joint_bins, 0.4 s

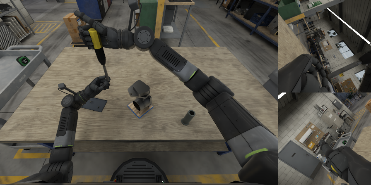R joints 71 9 -57 86 109 -34 52, 435 204 1244, -57 82 0, 82 57 0, 0, tips 66 95 80, 22 48 75, 5 45 76, -11 44 76, -29 47 75. L joints 12 14 6 90 114 -65 18, 467 146 1014, -15 -93 32, -99 16 1, 0, tips 18 -39 106, 19 -56 108, 7 -45 63, -10 -43 56, -22 -42 51. Torso joints 327. Base. Head 0 50. Camera 79 2 1413, 63 0 -78, 0 -100 0

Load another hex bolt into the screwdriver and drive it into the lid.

128 128 128 128 128 128 128 0 128 128 128 128 128 128 128 128 128 128 128 128 128 128 128 128 128 128 128 128 128 128 16 127 132 128 127 123 128 128 129 136 128 130 135 128 131 133 128 128 128 128 128 128
